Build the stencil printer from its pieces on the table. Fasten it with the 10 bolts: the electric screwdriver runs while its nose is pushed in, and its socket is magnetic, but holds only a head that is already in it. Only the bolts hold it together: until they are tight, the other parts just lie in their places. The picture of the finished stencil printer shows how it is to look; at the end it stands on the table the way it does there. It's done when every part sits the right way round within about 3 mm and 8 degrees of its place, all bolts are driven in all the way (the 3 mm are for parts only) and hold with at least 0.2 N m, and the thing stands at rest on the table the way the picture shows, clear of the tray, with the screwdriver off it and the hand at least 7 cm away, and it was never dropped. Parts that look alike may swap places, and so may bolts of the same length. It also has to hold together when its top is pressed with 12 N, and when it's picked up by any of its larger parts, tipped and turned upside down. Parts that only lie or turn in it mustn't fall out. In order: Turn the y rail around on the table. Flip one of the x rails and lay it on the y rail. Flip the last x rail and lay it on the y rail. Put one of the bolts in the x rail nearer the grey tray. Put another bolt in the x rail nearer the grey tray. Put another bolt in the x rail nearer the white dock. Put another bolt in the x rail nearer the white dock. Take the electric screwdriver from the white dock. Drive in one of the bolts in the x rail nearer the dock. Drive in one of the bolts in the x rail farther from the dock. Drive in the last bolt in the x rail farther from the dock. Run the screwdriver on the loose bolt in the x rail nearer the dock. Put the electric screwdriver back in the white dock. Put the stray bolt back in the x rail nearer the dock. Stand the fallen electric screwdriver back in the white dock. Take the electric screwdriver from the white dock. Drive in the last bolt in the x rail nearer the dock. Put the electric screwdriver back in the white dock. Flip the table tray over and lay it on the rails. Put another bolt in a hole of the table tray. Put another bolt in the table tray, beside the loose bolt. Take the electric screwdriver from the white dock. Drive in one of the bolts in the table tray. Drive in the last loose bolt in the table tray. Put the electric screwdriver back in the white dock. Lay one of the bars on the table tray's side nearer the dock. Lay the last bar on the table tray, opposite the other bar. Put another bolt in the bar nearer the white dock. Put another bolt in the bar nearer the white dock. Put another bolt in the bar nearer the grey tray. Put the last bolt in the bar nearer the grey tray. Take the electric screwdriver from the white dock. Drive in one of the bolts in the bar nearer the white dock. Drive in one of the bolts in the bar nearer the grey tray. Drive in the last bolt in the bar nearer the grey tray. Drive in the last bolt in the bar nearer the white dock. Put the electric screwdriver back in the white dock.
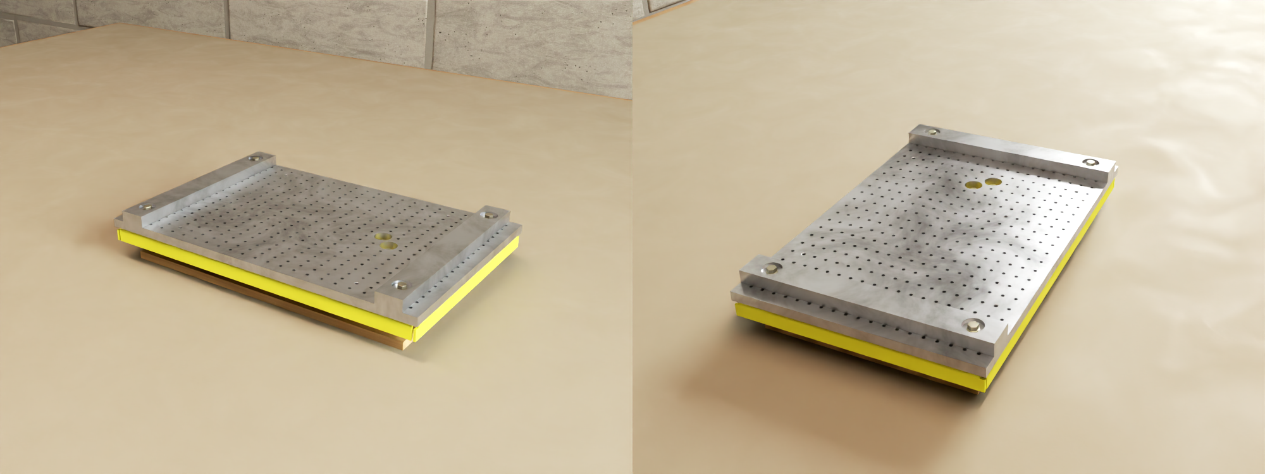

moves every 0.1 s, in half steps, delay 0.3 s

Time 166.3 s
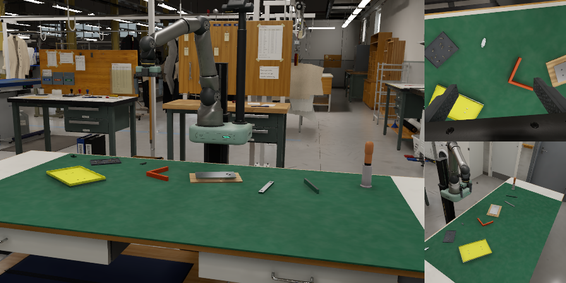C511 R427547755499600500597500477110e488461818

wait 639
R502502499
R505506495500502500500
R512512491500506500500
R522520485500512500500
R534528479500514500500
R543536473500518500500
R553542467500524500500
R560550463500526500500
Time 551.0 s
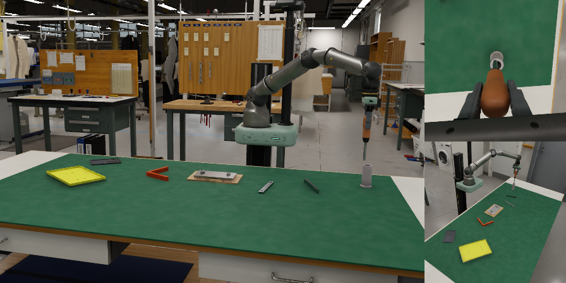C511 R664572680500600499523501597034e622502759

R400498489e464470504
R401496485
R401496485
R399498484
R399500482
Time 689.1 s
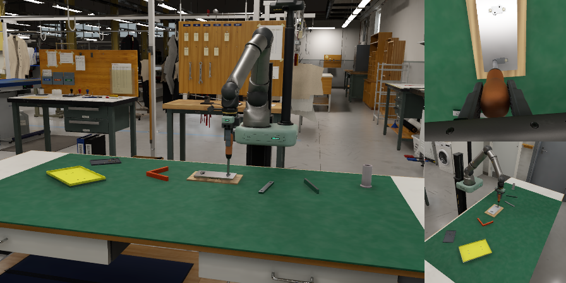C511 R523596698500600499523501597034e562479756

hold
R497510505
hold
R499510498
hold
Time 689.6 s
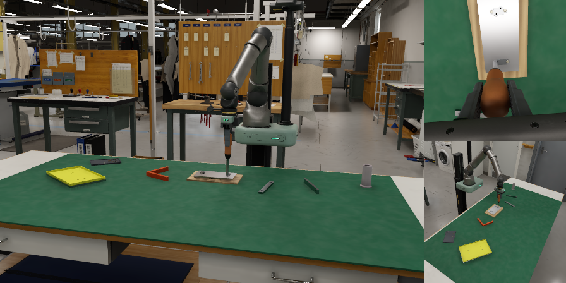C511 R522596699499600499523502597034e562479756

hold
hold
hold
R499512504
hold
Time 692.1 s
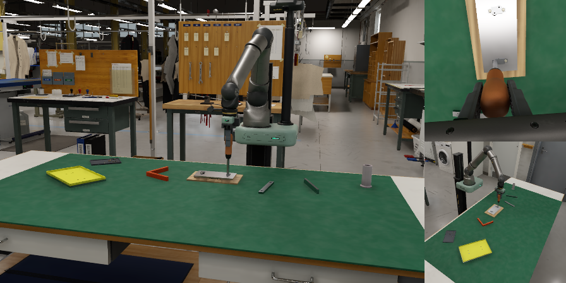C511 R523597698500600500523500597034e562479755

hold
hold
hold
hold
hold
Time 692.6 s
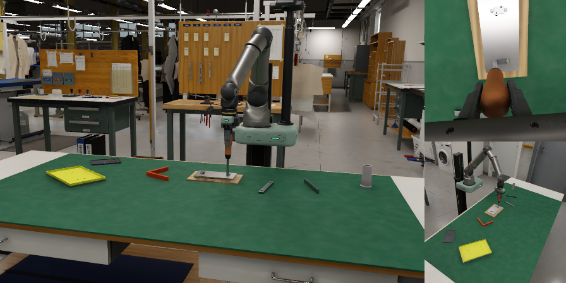C511 R522597699499600498523502597034e562479756

hold
hold
hold
hold
hold
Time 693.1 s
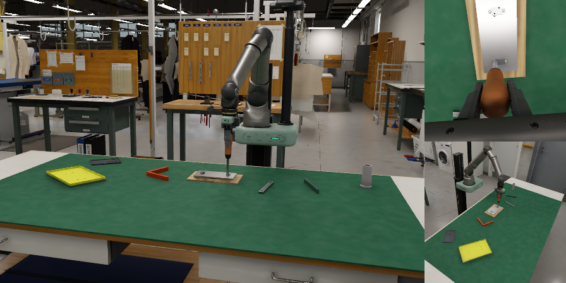C511 R523597698500600500523500597034e562479755

hold
hold
hold
hold
hold
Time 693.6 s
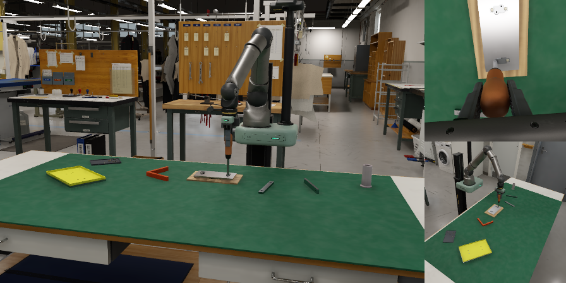C511 R522597698499600498523502597034e561479756

R497514503
hold
R500514500
hold
hold
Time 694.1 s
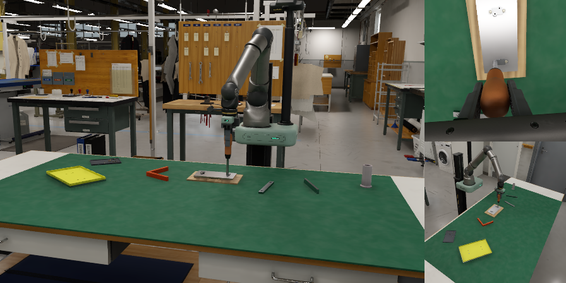C511 R522597699499600500523500597034e562479755

hold
hold
hold
hold
hold
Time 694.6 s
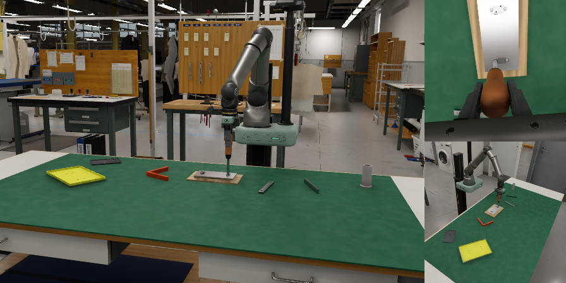C511 R522597698500600498523502597034e562479756

hold
hold
hold
hold
hold
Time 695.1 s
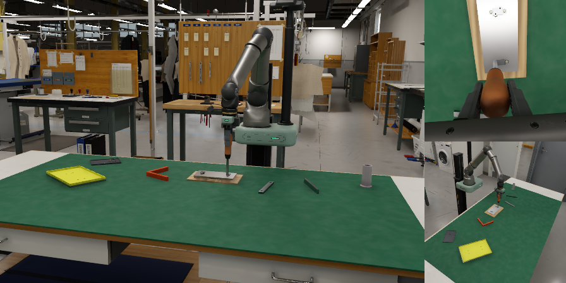C511 R522597699498600499523502597034e562479756

hold
hold
hold
hold
hold
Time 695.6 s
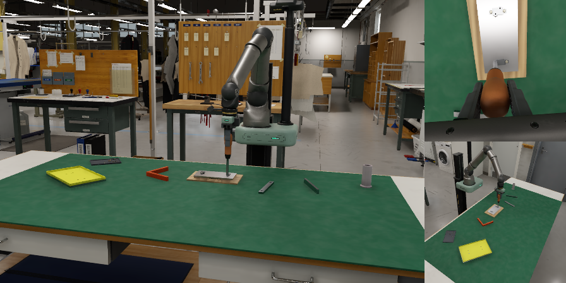C511 R522597699498600499523501597034e562479756

hold
hold
R502512500
R502508500
R502502499502500500500
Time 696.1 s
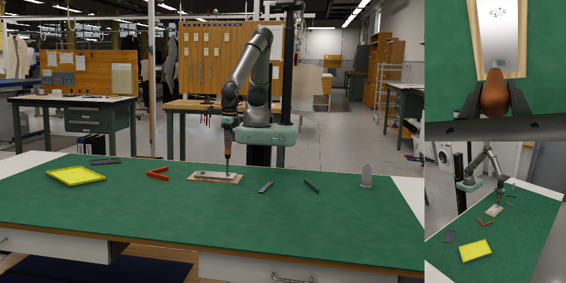C511 R522597699498600499523501597034e562479756

R505498497503500503500
R512500495506500508500e527510490
R516502492507500512500
R521504489511500515500
R520504484513500515500
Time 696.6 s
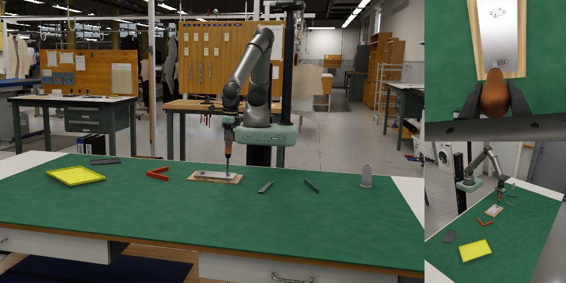C511 R523596698496600501523500597034e564479755

R520506486513500515500
R519508488511500515500
R519510488513500515500
R520512486514500518500
R518514486512500519500
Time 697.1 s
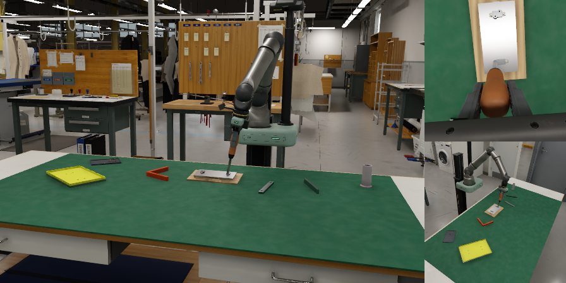C511 R528596695481598511524494597034e575484751

R512514482507500522500
R510514482505502522500
R510514484502500517500e542534485
R504510493499500512500
R501508494
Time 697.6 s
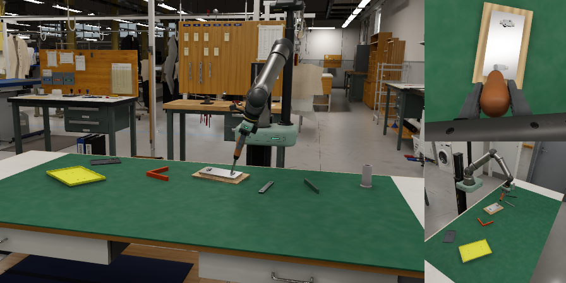C511 R534597692469592524525484596034e585491746

R499502494497502503500
R499496494
R501496494
R501496494
hold
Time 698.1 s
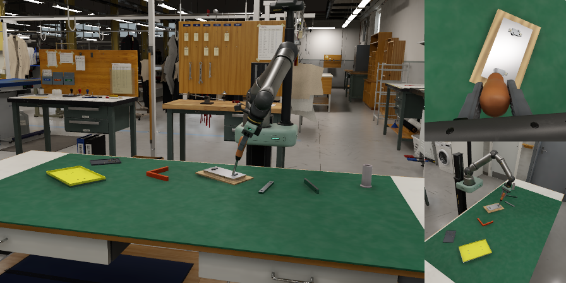C511 R535597691464590525526484595034e590496744

hold
hold
hold
hold
hold
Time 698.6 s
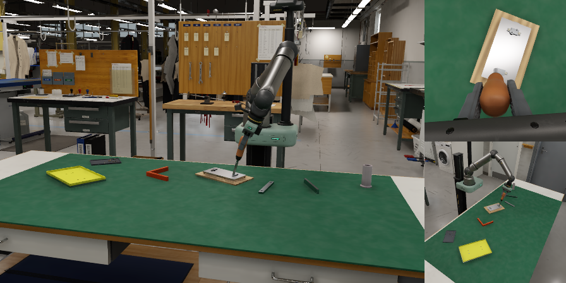C511 R535597690464590523526486596034e590495745

hold
hold
hold
hold
hold
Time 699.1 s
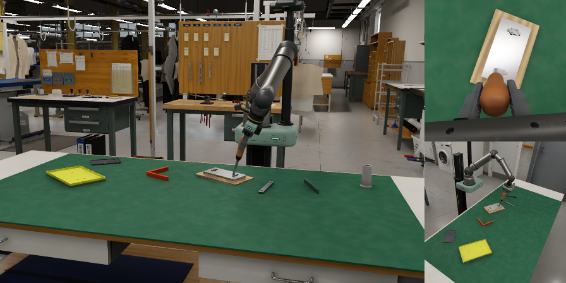C511 R535597690464590523526486596034e590495745

hold
hold
hold
hold
R498492501
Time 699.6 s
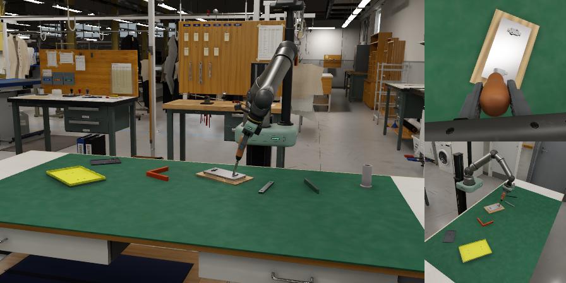C511 R535597690464590523526486596034e590495745

R500486502
R511478498500500502500
R525472500500500500500
R546470498500500498500
R562470498499500496500
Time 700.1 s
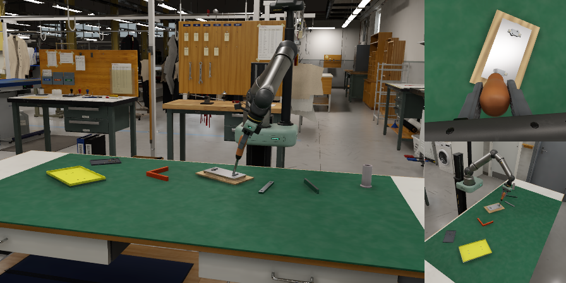C511 R535595690464590523526486596034e590494745

R575474495496500493500
R579478494496500493500
R584482493496500493500e526490522
R586484493496500493500
R584484493496500493500
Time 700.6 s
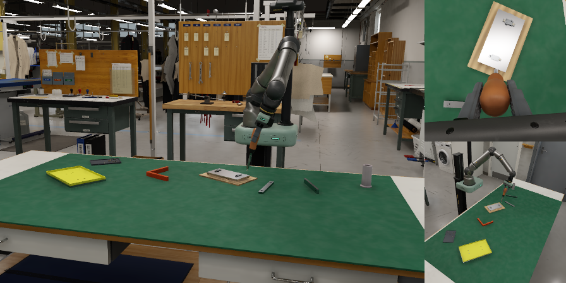C511 R549588689467592521525487596034e593489752

R582484493494500492500
R579484494494500492500
R579484494496500491500e521496515
R580484492496500491500
R582484493496500493500
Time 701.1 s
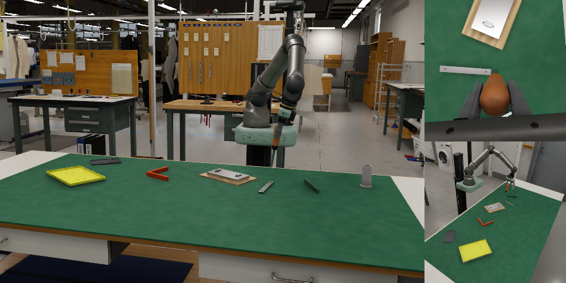C511 R575584687474595515524491597034e599486758

R581484496496500493500
R581484495494500492500
R583484495494500492500
R585484495496500493500e524506512
R585486495496500493500
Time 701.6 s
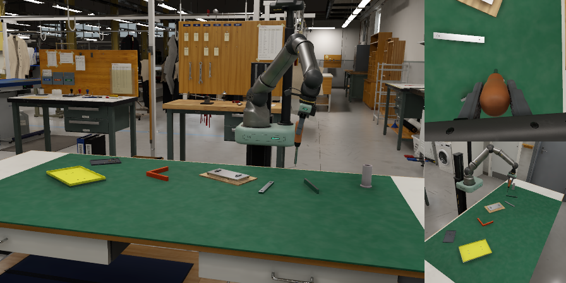C511 R597579686482598511524493597034e604485762

R583486495494500492500
R579484494494500490500
R579484494496500491500
R579486494496500493500
R581486495494500492500e526518504
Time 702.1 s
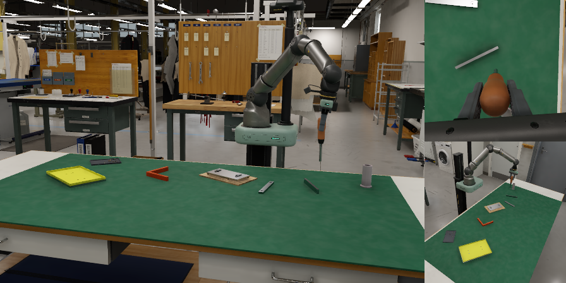C511 R621575684489599506523497597034e610486765

R581486495494500492500
R581486495496500493500
R578488494497500493500
R576492493497500495500
R574496491
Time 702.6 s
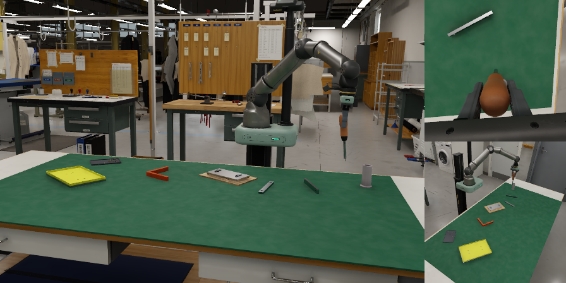C511 R644572683496600501523500597034e615490765

R572500490
R560510491
R543516494
R526526496
R513536497
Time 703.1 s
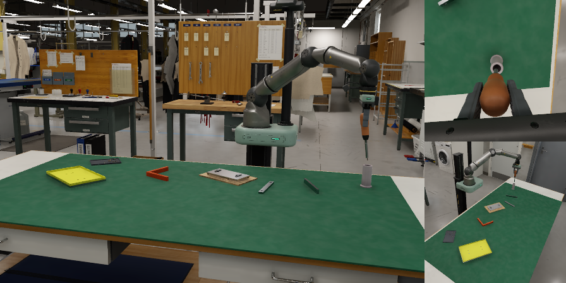C511 R664571681499600500523501597034e622500761

R502546499e512512501
R500552500
R500562502
R499586504
R498572501501500502500
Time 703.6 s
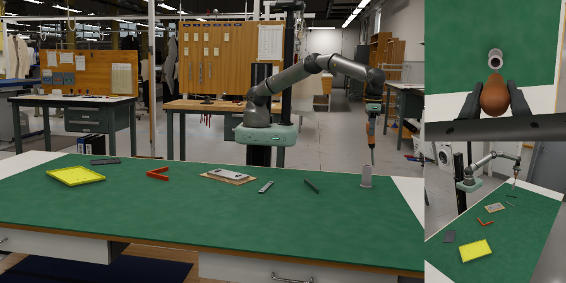C511 R669579680500600499523501597034e626508758

R489542502
R490536500
R486530497
R484520498
R484516498
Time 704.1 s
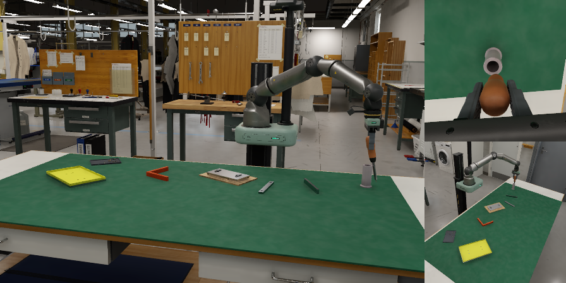C511 R671596680503600499523500597034e627511758

R484516496
R484518496
hold
hold
hold
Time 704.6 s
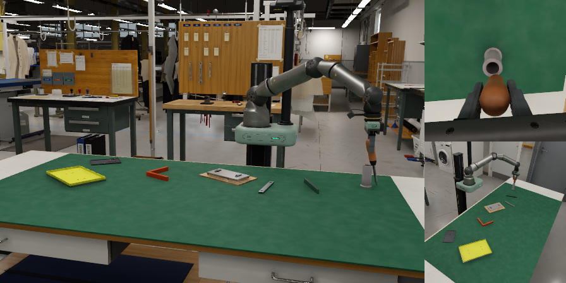C511 R671598680503600499523500597034e628512757

hold
hold
hold
hold
hold
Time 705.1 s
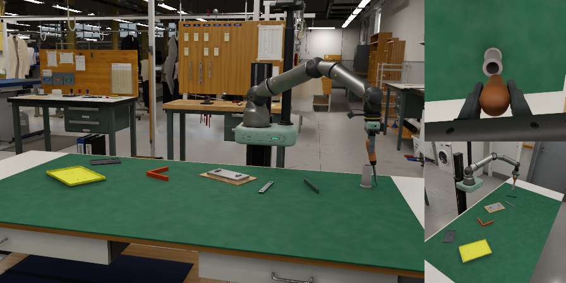C511 R671598680503600499523500597034e628513757

R484520496500500508524
hold
hold
R500498502
R500490502
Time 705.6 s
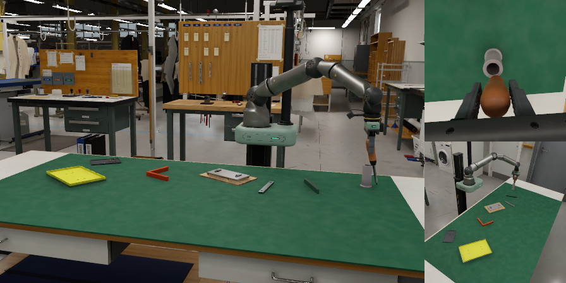C511 R670599680502600500523500597054e628513756

R499482498
R498462500
R498442500e496482509
R499430498
R500426498
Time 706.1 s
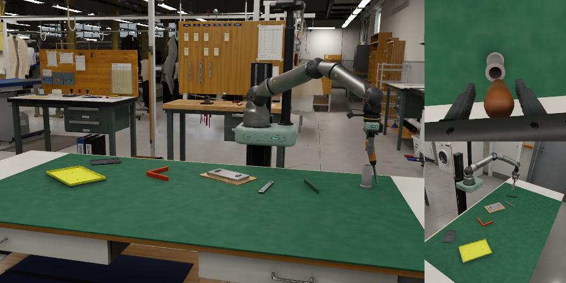C511 R669597680500600499523501597058e628513757

R500438500
R500458502
R501478502
hold
hold
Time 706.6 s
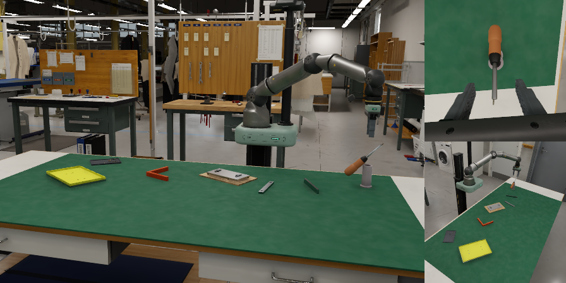C511 R669580680500600499523501597058e626508758

R500500500
hold
hold
hold
hold
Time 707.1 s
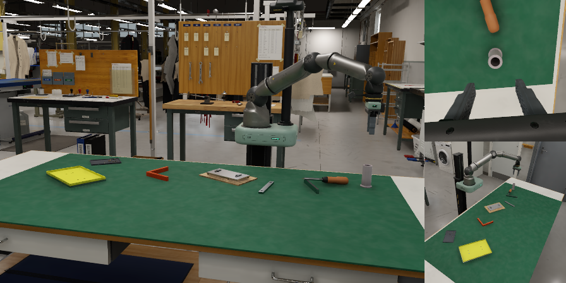C511 R669578680500600499523501597058e625507759

hold
hold
hold
hold
hold
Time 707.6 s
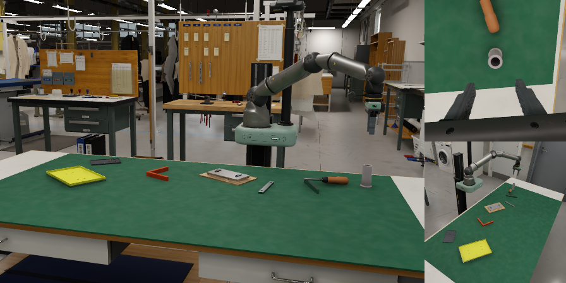C511 R669578680500600499523501597058e625507759

hold
hold
hold
hold
hold
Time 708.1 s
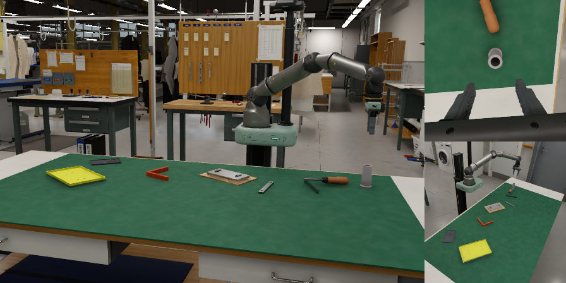C511 R669578680500600499523501597058e625507759

hold
hold
hold
hold
hold
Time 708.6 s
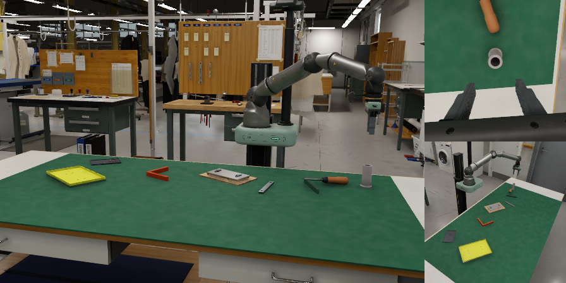C511 R669578680500600499523501597058e625507759

hold
hold
hold
hold
hold
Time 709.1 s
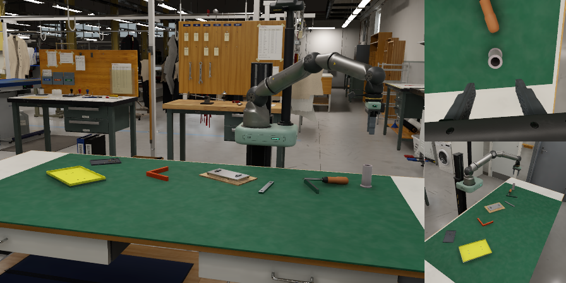C511 R669578680500600499523501597058e625507759

hold
hold
hold
hold
hold
